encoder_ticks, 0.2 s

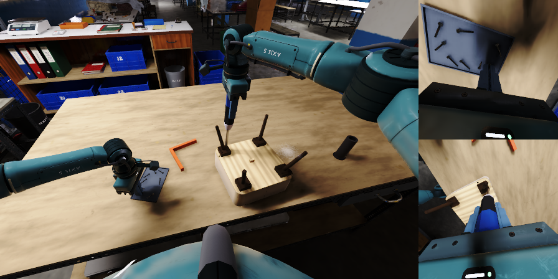R joints 98 7 -98 51 -79 89 -57, 589 -50 258, 1 1 -100, 98 18 1, 31. L joints 59 53 -85 98 -112 73 -45, 430 268 15, 0 0 -100, -100 4 0, 2. Torso joints 403. Base. Head 2 43. Camera 111 3 577, 73 3 -68, 4 -100 0
3167,2123,937,2626,1146,3066,1404,31,2719,2656,1080,3167,778,2880,1537,2,403,0,0,2048,2071,2538

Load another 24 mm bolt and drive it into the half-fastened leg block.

3160,2121,935,2622,1146,3062,1403,0,2718,2654,1080,3162,779,2877,1535,5,403,0,0,2048,2073,2538
